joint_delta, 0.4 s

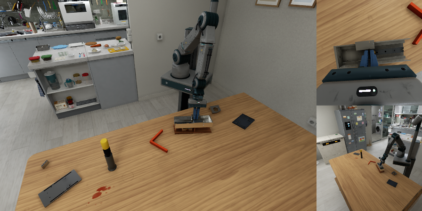R joints -61 37 -16 132 -3 -10 16, 387 301 105, 35 17 -92, 58 -81 7, 6. Torso joints 572. Base. Camera 1205 577 811, -66 -47 -59, -57 82 -2

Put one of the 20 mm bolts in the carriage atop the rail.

R506501503501497499499494 B500500500
